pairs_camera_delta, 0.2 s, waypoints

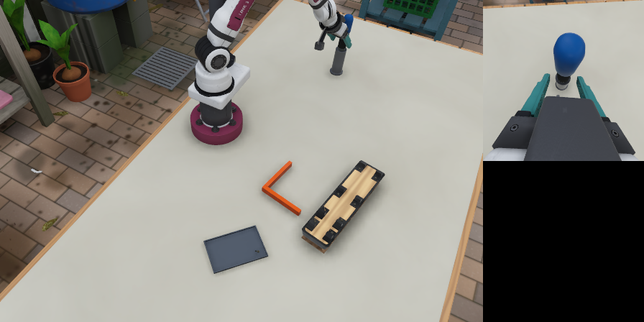R 344 -415 1449, 41 12 90, 75 52 -41, 55. Camera 1764, 1 -63 -78

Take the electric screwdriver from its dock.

position x=+14 y=-7 z=+14 rotation rx=+0.4 ry=+0.6 rz=+0.8
